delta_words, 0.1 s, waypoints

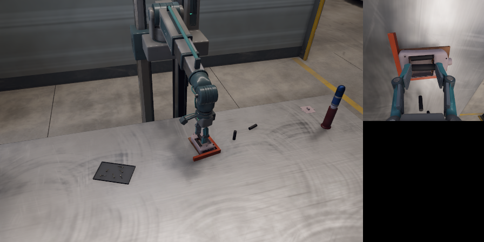R 95 818 943, -3 100 9, -41 -9 91, 48. Base. Camera 888, 1 62 79, 100 -1 0

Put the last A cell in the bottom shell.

R right 2 down 3 tipaway 0 close 9 B500500500
